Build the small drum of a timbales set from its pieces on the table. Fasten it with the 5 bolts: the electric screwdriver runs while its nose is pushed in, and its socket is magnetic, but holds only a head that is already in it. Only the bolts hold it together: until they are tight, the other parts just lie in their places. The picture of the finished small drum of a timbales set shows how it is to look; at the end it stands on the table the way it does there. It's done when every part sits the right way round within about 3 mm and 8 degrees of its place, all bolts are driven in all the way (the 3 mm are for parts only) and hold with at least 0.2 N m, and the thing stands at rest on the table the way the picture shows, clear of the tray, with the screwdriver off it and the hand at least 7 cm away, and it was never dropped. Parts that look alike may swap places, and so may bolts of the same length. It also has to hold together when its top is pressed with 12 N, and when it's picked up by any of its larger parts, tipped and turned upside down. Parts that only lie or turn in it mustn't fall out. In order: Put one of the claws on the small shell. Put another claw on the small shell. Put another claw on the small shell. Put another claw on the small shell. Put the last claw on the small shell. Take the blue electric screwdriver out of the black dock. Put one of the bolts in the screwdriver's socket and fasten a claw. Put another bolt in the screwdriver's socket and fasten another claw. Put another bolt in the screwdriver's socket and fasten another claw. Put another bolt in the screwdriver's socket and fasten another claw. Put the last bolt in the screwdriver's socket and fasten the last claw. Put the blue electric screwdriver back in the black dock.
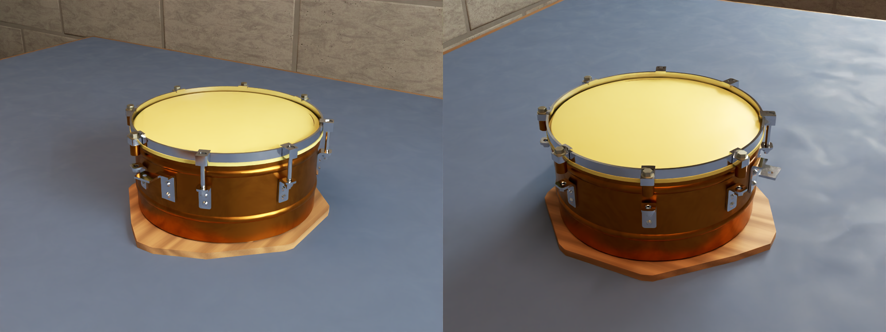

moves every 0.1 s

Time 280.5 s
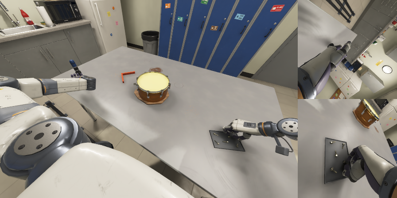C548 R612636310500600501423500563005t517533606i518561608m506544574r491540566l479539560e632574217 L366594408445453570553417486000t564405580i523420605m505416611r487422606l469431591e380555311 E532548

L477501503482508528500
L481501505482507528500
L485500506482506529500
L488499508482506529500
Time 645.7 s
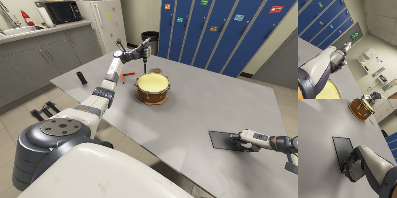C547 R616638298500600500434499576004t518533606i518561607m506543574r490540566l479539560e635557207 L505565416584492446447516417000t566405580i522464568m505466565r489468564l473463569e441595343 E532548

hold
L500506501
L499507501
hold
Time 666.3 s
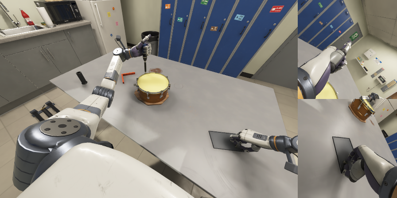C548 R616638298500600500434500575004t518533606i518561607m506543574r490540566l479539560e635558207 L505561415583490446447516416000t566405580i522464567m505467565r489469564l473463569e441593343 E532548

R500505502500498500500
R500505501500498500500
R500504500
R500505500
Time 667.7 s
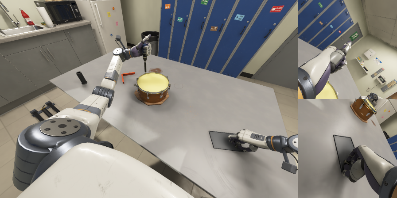C548 R616641298500600500432500573005t518533607i518561608m506543574r490540566l479539560e635559209 L505561415583490446447516416000t566405580i522464567m505467565r489469564l473463569e441593343 E532548

hold
Rt500501499i500499500
R501501500t500504498i500497499m500500498r500500499l500501499
R501502500t500506498i501495498m500500497r500500497l500500497
Rt500506498i501495498m500500497
Rm500500497r500500497l501500497
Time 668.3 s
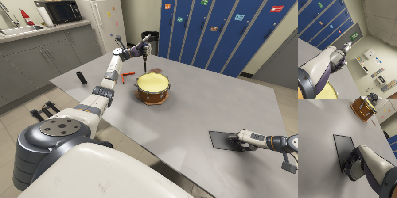C548 R616641298500600500432500573000t518538604i519556606m506543571r490540563l479539557e635559209 L505561415583490446447516416000t566405580i522464567m505467565r489469564l473463569e441593343 E532548

Rt500503499i500497499m500500497r500500497
R499501500m500500497l501501498
R499502500t500503499i500497499m500500497r500500497l500500498
Ri500498500m500500497l500500498
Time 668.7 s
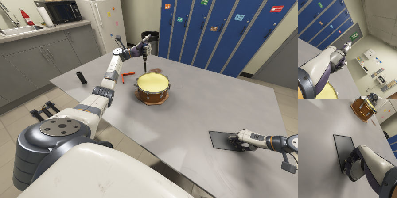C548 R616641299500600500432500573000t518539604i519555606m506543567r490540560l479539554e635559209 L505561415583490446447516416000t566405580i522464567m505467565r489469564l473463569e441594343 E532548

Rt500502500m500500497r500501497l500500498
Rt500501500i500500501l500501499
R499502501t500500501i500501501m500501499
R498502501t500501500i500500501m500501501r499501501
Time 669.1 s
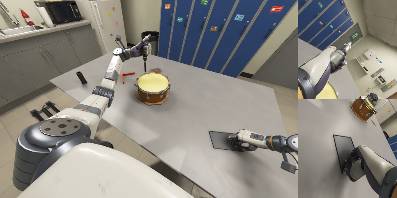C548 R616641299500600500432500573000t518539605i519555606m506544565r490541557l479540552e635559209 L505561415583490446447516416000t566405580i522464567m505467565r489469564l473463569e441594343 E532548

Rt500502500
Rt501504499i500498500
R500502500t501505498i500497499m500500499r500501499l500501499
Rm500500498r500501498
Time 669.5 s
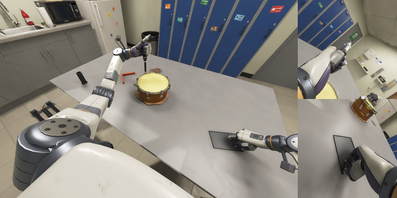C548 R616641299500600500432499573000t518539605i519555606m507544565r490542558l478541552e635559209 L505561415583490446447516416000t566405580i522464567m505467565r489469564l473463569e441594343 E532548

hold
Rm500501498l500501499
Rr500500499
Rt500505498
Re498519492
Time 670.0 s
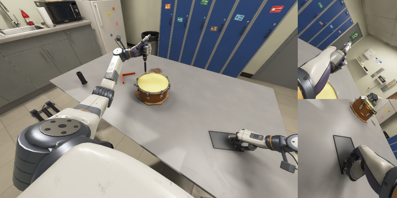C548 R616641299500600500432499573000t518540605i519555606m507545563r490543556l478542551e635559209 L505561415583490446447516416000t566405580i522464567m505467565r489469564l473463569e441593343 E532548

hold
Ri501496499
Rt501506497i501494498
R501500500t501511493i502489494m500499501l501499501
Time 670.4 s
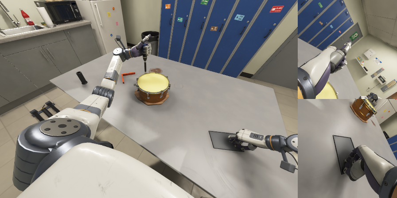C548 R616641299500600500432499573000t518540605i519555607m507545563r490543556l478542551e635564208 L505561415583490446447516416000t566405580i522464567m505467565r489469564l473463569e441593343 E532548

R500499499t502513492i503487492
R500496499t502513492i502487492
R500493499t503513492m500501499l500501500
R500490500
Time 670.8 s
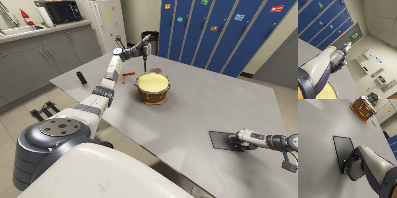C548 R615639299500600500432500573000t517541604i519554607m507545563r490543556l478541551e634563207 L505561415583490446447516416000t566405580i522464567m505467565r489469564l473463569e441593343 E532548

R500491501
R500494501
hold
hold
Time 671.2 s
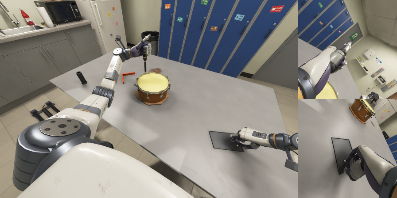C548 R615637299500600500432500573000t517541605i520554607m507545563r490543556l478542551e635562207 L505561415583490446447516416000t566405580i522464567m505467565r489469564l473463569e441593343 E532548

hold
hold
hold
hold
hold
hold
hold
hold
hold
hold
Ri502487491
Rt503513492
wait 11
Rt503513493
hold
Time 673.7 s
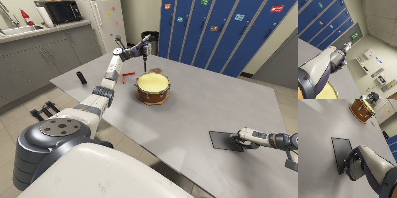C548 R615637299500600500432500573000t517541605i520554607m507545563r490543556l478542551e635562207 L505561415583490446447516416000t566405580i522464567m505467565r489469564l473463569e441593343 E532548

hold
hold
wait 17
Rt504513493
hold
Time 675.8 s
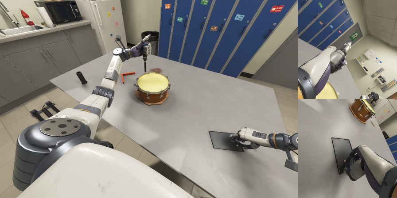C548 R615637299500600500432500573000t518541605i520554607m507545563r490543556l478542551e635562207 L505561415583490446447516416000t566405580i522464567m505467565r489469564l473463569e441593343 E532548

hold
hold
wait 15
R500496500i502486490 L501495499
R500489501 L502489497
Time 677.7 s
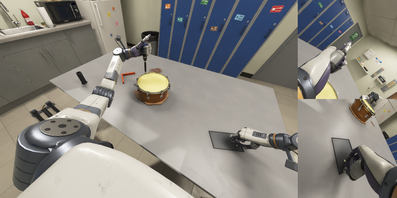C548 R615636299500600500432500573000t518541605i520554607m507545563r490543556l478542551e635562206 L505561415583490446447516416000t566405580i522464567m505467565r489469564l473463569e441593343 E532548

R496483506499502505500 L507483490
R489479513497505512500 L515478480500502501500
R484479519495507517500 L523477471500504501500
R480481522494509520500 L529478465501504500500
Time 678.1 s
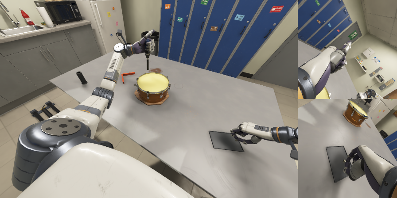C548 R611628304485599497437493578000t519541605i520554607m507545563r490543556l478542551e635562211 L511552408582491443445515418000t566405580i522464567m505467565r489469564l473463569e441595342 E532548

R478485523494509521500 L530480463500503500500
R477487523495509521500 L529481463500503500500
R476487524495509521500 L529483463500504500500
R475487524495509521500 L529484464500504501500e502503498
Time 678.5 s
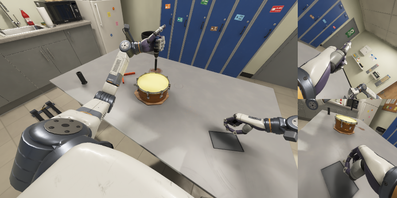C548 R600622314455589493452483586000t519541605i520554607m507545563r490543556l478542551e634565219 L524544392579490439441515421000t566405580i522464567m505467565r489469564l473463569e442600340 E532548

R473488525495509522500 L530483463501503501500
R473489526494509522500 L529482463501503500500
R474489526494509521500 L530483462500503500500
R473489527495509521500 L531485462500504501500
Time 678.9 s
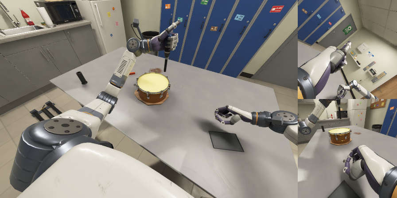C548 R587616325428569493471478593000t519541605i520554607m507545563r490543556l478542551e631571228 L537537376576491436437515424000t566405580i522464567m505467565r489469564l473463569e444600340 E532548

R472489527495509521500 L531485462501504501500
R472489528495509521500 L530484462501503500500
R472488528495509521500 L527485464500503500500
R471489527494509521500 L525486467500503501500
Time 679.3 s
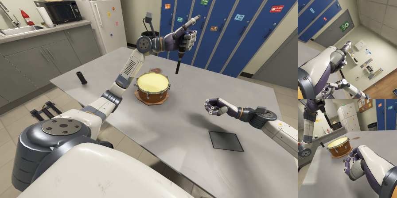C548 R574610338410543500490479597000t519541605i520554607m507545563r490543556l478542551e627578236 L550531359572491431433515427000t566405580i522464567m505467565r489469563l473463569e450599341 E532548

R471490526494509521500 L520488475e509492506
R470491525495509521500 L514491482501501500500m500497494
R471491524495509520500 L508494489
R470491524495509520500 L505496493
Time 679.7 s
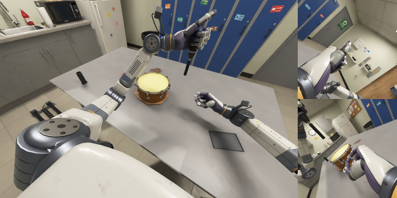C548 R562604349401514509508487599000t519541605i520554607m507545563r490543556l478542551e621587242 L556527351571491430431515429000t566405580i522464567m505467565r489469563l473463569e454597343 E532548

R471491523495509519500 L502498497500500501500i500500496
R471492522495508519500 L501499498
R474493519496506514500 L501499499
R479495514498504508500
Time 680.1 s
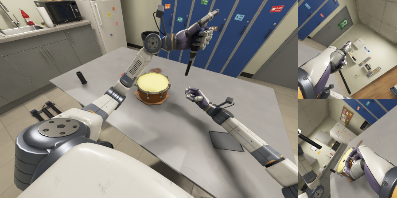C548 R550600359403489520520498598000t519541605i520554607m507545563r490543556l478542551e612597248 L557527350571492430431514429000t566405580i522464567m505467565r489469563l473463569e454596343 E532548

R485496508
R490499504
R494500501
R497500500
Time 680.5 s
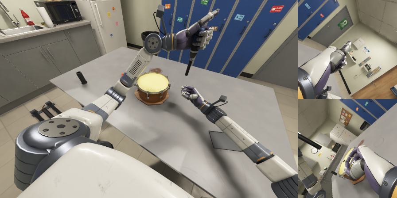C548 R545599362403487522522499598000t519541605i520554607m507545563r490543556l478542551e609599250 L557527350571492430431514429000t566405580i522464567m505467565r489469563l473463569e454596343 E532548

R498500500
R499500500
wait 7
Rt502513493
hold
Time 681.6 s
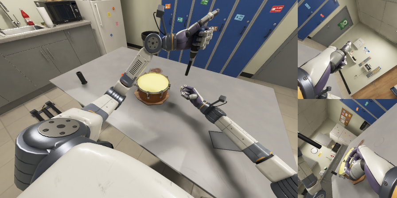C548 R544599362403487522522499598000t519541605i520554607m507545563r490543556l478542551e609599250 L557527350571492430431514429000t566405580i522464567m505467565r489469563l473463569e454596343 E532548

hold
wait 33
Ri503486489
hold
hold
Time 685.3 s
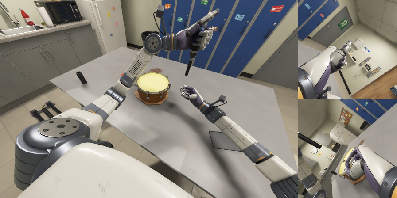C548 R544599362403487522522499598000t519541606i519554607m507545563r490543556l478542551e609599250 L557527350571492430431514429000t566405580i522464567m505467565r489469563l473463569e454596343 E532548

hold
hold
hold
hold
hold
hold
Rt501512492
hold
hold
hold
hold
hold
hold
hold
hold
Rt501512493
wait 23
L500504500
L499518500500499500500
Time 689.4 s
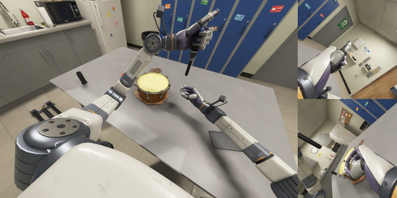C548 R544599362403487522522499598000t518541605i519554607m507545563r490543556l478542551e609599250 L557527350571492430431515429000t566405580i522464567m505467565r489469563l473463569e454596343 E532548

L499531501500498500500
L499535502500497500500
L500531502
L501523500500499500500
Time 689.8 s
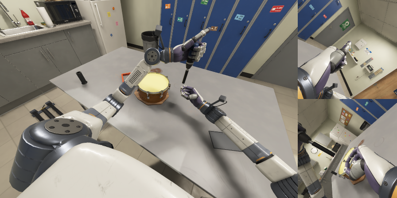C548 R544599362403487522522499598000t518541605i519554607m507545563r490543556l478542551e609599250 L557541351573491432434514426000t566405580i522464567m505467565r489469563l473463569e451605337 E532548

R500500500500500501500 L501516499
L500510499
L500505500
L500503500
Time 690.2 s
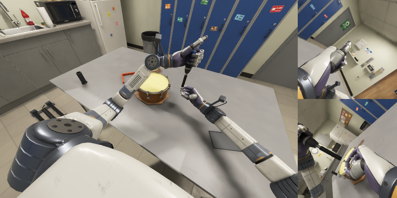C548 R544599362403486522522499598000t518541605i519554607m507545563r490543556l478542551e609599250 L557546351573490433434514426000t566405580i522464567m505467565r489469563l473463569e450608335 E532548

R500499499
hold
hold
R500500500t500512493
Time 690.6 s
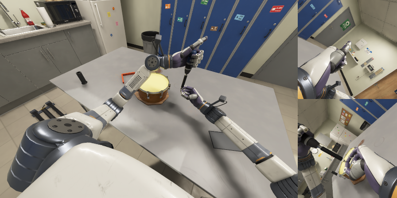C548 R544599362403486522522499598000t518541605i519554607m507545563r490543556l478542551e609599250 L557546351573490433434514426000t566405580i522464567m505467565r489469563l473463569e450608334 E532548

hold
hold
hold
hold
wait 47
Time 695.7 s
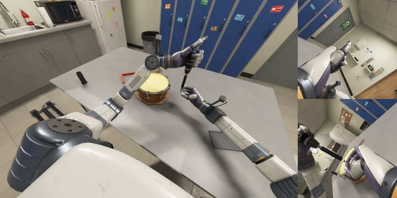C548 R544599362403486522522499598000t518541605i519554607m507545563r490543556l478542551e609599250 L557546351573491433434514426000t566405580i522464567m505467565r489469563l473463569e450608334 E532548

L500501499
hold
L499502499
L499502500
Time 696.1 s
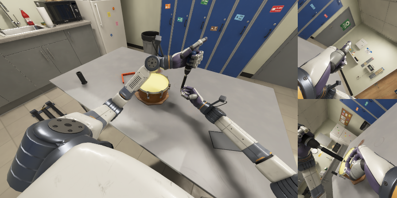C548 R544599362403486522522499598000t518541605i519554607m507545563r490543556l478542551e609599250 L557547350573491433434514426000t566405580i522464567m505467565r489469563l473463569e449609334 E532548

L500502500
L501502500
hold
L500501500
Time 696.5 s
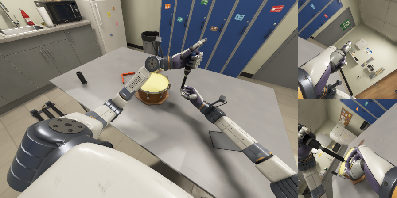C548 R544599362403486522522499598000t518541605i519554607m507545563r490543556l478542551e609599250 L557548350573491433434514426000t566405580i522464567m505467565r489469563l473463569e449609334 E532548

Ri503485488 L499501500
hold
L499500499
L500500499
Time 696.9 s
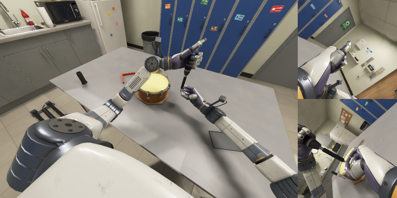C548 R544599362403486522522499598000t518541605i520554607m507545563r490543556l478542551e609599250 L557548350573491433434514426000t566405580i522464567m505467565r489469563l473463569e449609333 E532548

hold
L501500500
L501500501
L500500501
L499500500
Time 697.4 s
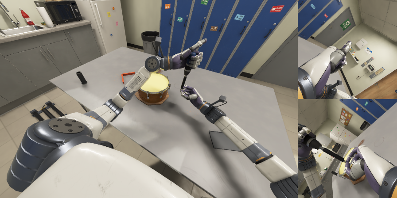C548 R544599362403486522522499598000t518541605i520554607m507545563r490543556l478542551e609599250 L557548351573491433434514426000t566405580i522464567m505467565r489469563l473463569e449609334 E532548

L499500498
hold
L501500499
hold
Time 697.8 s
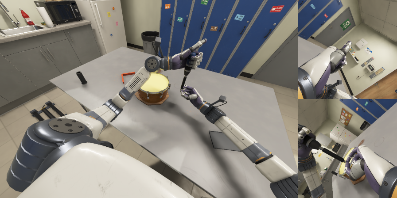C548 R544599362403486522522499598000t517541605i520554607m507545563r490543556l478542551e609599250 L557548350573491433434514426000t566405580i522464567m505467565r489469563l473463569e449609333 E532548

L501500501
L500500501
L499500500
hold
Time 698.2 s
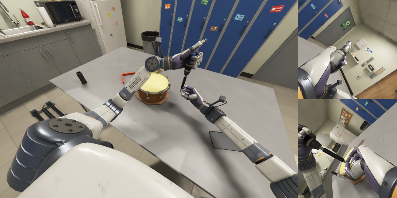C548 R544599362403486522522499598000t517541605i520554607m507545563r490543556l478542551e609599250 L557549350573491433434514426000t566405580i522464567m505467565r489469563l473463569e449609333 E532548

L499501499
hold
hold
hold
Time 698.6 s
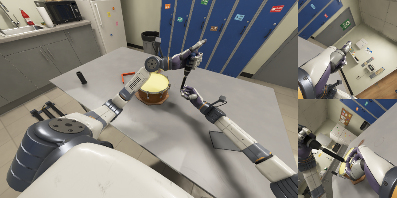C548 R544599362403486522522499598000t517541605i520554607m507545563r490543556l478542551e609599250 L557549350573491433434514426000t566405580i522464567m505467565r489469563l473463569e449609333 E532548

hold
Rt503512493
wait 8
L499500500
hold
hold
L501500500
hold
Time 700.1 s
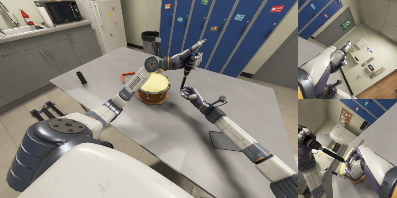C548 R544599362403486522522499598000t517541605i520554607m507545563r490543556l478542551e609599250 L557549350573491433434514426000t566405580i522464567m505467565r489469563l473463569e449609333 E532548

L501500501
Rt504512493 L499500501
hold
L498500499
